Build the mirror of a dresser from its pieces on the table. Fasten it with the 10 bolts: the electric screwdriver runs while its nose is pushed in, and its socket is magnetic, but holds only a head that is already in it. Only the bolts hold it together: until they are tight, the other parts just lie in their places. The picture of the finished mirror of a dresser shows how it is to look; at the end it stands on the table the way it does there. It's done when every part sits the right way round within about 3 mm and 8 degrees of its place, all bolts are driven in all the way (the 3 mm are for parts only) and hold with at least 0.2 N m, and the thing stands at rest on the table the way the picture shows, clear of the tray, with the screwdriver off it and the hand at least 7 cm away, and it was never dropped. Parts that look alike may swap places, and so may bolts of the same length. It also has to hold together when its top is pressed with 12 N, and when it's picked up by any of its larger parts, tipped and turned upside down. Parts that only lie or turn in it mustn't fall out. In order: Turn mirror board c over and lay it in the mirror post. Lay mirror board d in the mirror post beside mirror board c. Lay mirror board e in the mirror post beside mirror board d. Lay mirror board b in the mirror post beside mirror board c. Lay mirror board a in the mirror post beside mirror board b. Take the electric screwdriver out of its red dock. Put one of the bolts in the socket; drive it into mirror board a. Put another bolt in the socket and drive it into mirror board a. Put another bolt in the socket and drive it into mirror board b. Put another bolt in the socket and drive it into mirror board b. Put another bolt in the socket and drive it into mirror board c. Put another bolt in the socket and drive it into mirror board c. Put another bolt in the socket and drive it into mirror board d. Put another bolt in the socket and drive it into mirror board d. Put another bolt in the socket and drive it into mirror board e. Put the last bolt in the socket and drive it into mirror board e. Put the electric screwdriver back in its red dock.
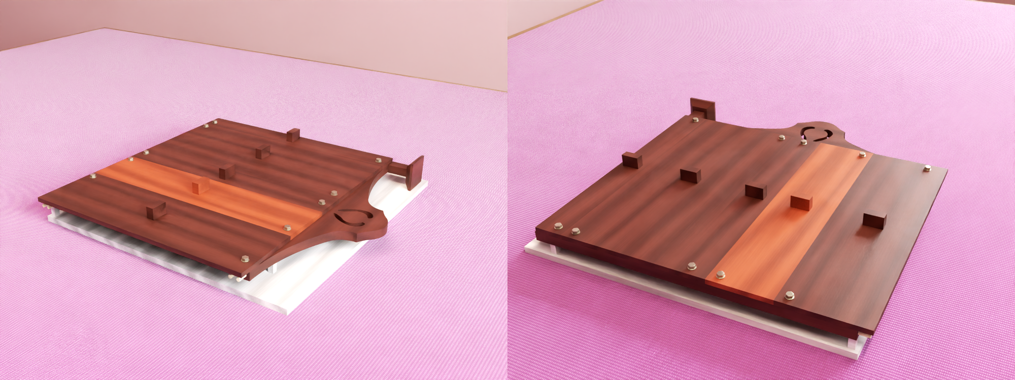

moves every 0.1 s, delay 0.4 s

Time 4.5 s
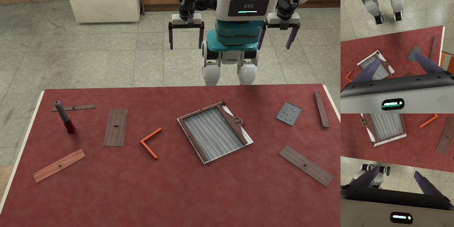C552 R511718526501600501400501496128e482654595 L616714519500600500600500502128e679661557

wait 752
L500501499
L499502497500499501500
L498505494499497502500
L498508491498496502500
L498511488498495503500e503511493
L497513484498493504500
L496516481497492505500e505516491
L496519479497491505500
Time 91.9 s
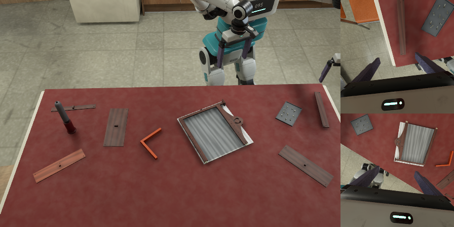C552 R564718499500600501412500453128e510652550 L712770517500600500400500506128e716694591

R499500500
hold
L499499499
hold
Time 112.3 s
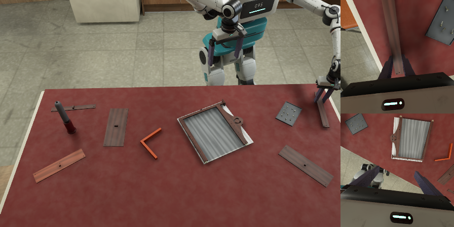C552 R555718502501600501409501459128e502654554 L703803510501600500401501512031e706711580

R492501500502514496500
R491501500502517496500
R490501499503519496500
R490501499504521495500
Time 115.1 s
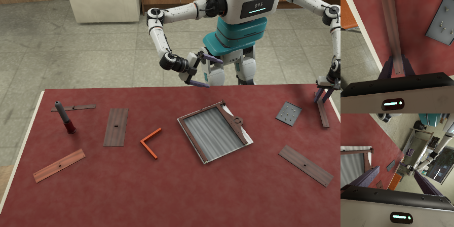C552 R548739500586547519541413527128e474701561 L703803510501600500401501512031e706711580

R529507500540508501500e511513483
R529507500539506503500e512512482
R530505500538504504500
R529505502537502506500e514508481
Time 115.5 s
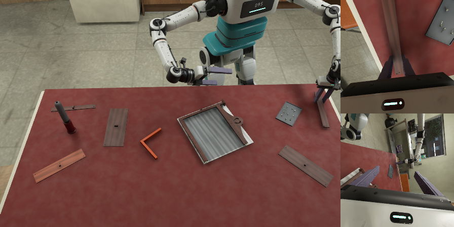C552 R560744500592530525538415464128e477711555 L703803510501600500401501512031e706711580

R528505503536501507500
R527503502534501508500e515503483
R527505503533501509500
R525503502531500510500e515499484
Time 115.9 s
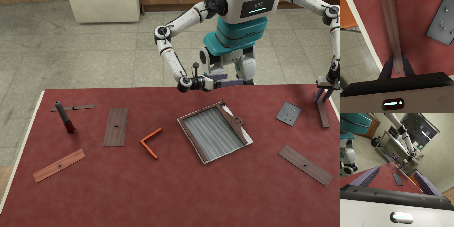C552 R573747500593517533537453420128e483717547 L703803510501600500401501512031e706711580

R523504503529499511500
R522502503527499512500e515496486
R521502503525499512500
R519503503523500512500e514494487
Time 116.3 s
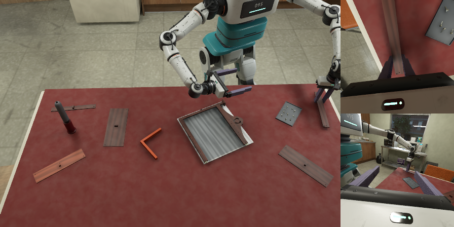C552 R585749501591511540539505408128e489719539 L703803510501600500401501512031e706711580

R517504503522500512500
R515501502520500511500e512493490
R513502501518500511500
R511502501515500510500
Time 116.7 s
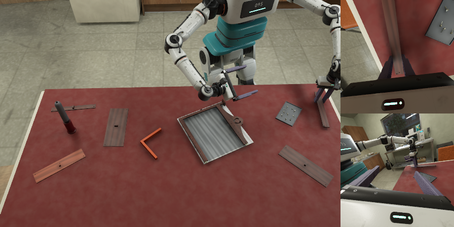C552 R595750502588510546536548420128e496718533 L703803510501600500401501512031e706711580

R510502502513500509500e509493493
R509502501512500509500
R508501500511500508500
R506501501509501507500
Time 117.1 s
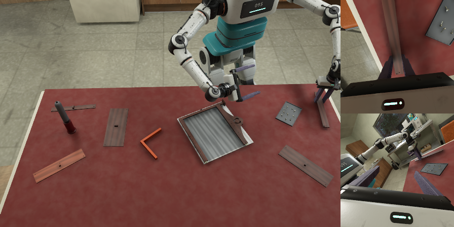C552 R601751503587511549525575438128e502715528 L703803510501600500401501512031e706711580

R504501501507501506500e504494497
R503501500505500504500
R503500500503500502500
R501501500502500502500
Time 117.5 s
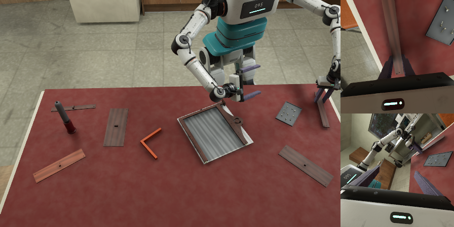C552 R605752503585514551514587453128e506713525 L703803510501600500401501512031e706711580

hold
hold
hold
hold
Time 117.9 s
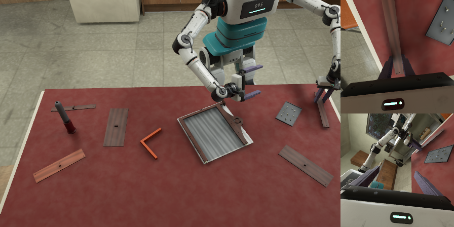C552 R607752503584515552509591459128e508711524 L703803510501600500401501512031e706711580

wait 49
R501500500500500500487
R502500501 L500495500
R504501502500500500460 L500487500
R508502505500500500460 L500477500
R512503507500500500460 L500468500
R515503509500500500460 L500459500
R517503510500500500460 L499453500
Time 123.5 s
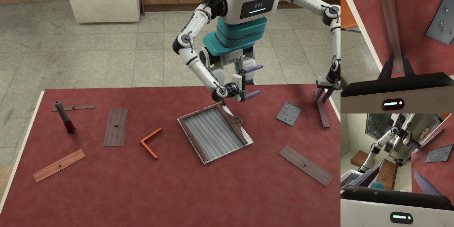C552 R607752503584515552508591460128e508711524 L703803510501600500401501512031e706711580

R521504513500500500466 L499451501
R527505516500501500484 L500452500e499474504
R529505517 L498452501502498501500
R527505516 L495453504504495502500
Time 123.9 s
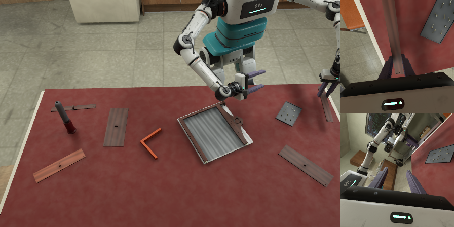C552 R612754506584515552508591460057e509712523 L703789510501600500401501512031e708703582

R522504513500500500500 L487462508510490503500
R517503510 L479473511515484506500
R510502506 L474486513518480508500
L473495513518479509500
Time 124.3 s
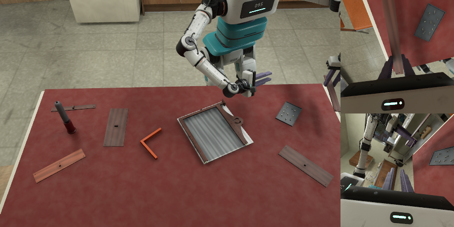C552 R621755512584515552508591460022e513713522 L703769510501600500401501512031e708692584

L472498513517479511500
L471498513516479512500
L471498512515479513500
L471498511513479514500e500510499
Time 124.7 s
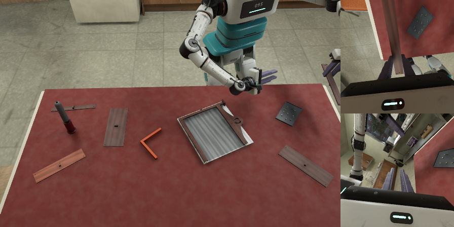C552 R630757518584515552508591460022e517714520 L696754513492598516401493492031e698690576

Re501498499 L471497510512479516500
L470494510512477518500e538501521
L471495508509478519500
L471496507507479519500
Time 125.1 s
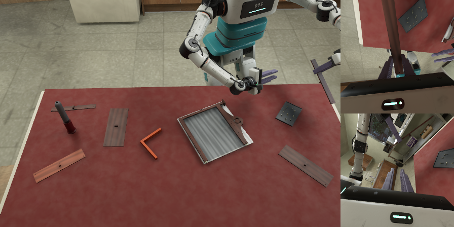C552 R630757518584515552508591460022e516714520 L682753519463586534413481453031e688699569

L471494506506479519500
L472494506505478520500
L473494505503478521500
L474494504501478521500
